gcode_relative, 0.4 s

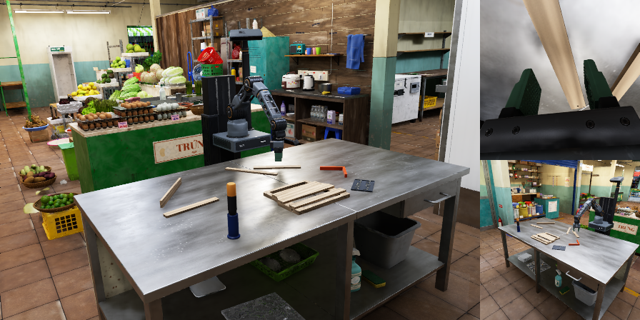R 577 -58 822, 0 -1 -100, 73 -68 0, 56. Base. Camera 2202 -1341 1415, -81 51 -28, 54 84 -4

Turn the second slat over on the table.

G91 G1 X45.7 Y71.3 Z1.7 A0.0 B0.1 C5.0 S56.2
